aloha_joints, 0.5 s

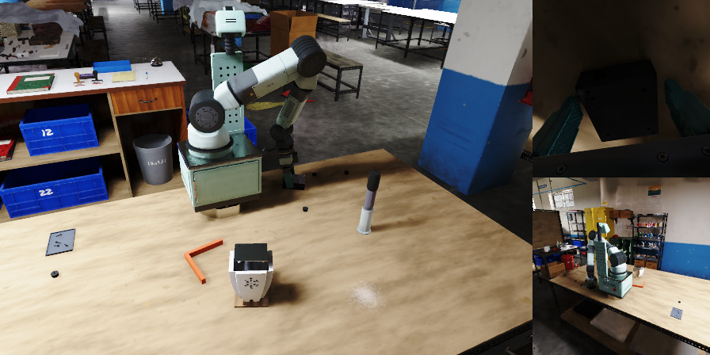R joints -74 58 27 136 -126 35 155, -30 306 29, 10 18 -98, -87 49 0, 94. Camera 1102 -277 797, -79 33 -52, 38 93 1
[-1.290, 1.008, 0.476, 2.372, -2.194, 0.612, 2.699, 1.00]

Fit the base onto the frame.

[-1.296, 1.010, 0.473, 2.368, -2.189, 0.615, 2.691, 0.57]
